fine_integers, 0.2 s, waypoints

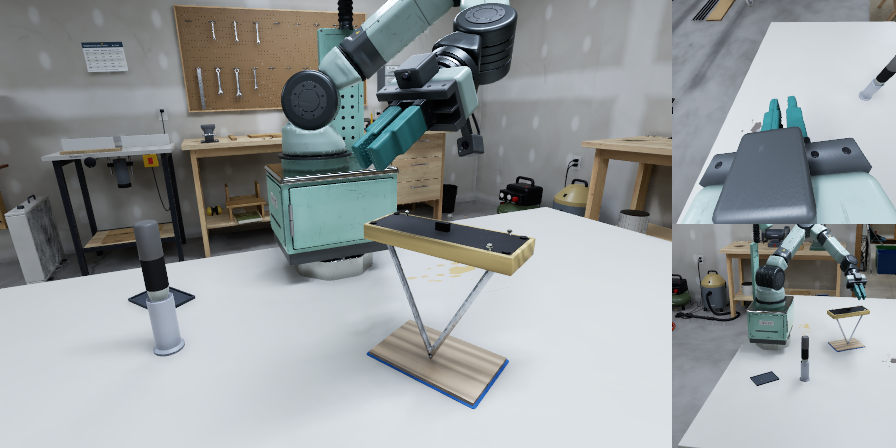R 459 -96 323, 31 -81 -50, -93 -36 0, 12. Camera 816 -258 370, -91 30 -30, 33 94 -4
45866,-9597,32282,19127,-13113,10963,1203

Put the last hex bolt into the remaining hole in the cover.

44516,-14451,33042,20329,-12653,10862,1203
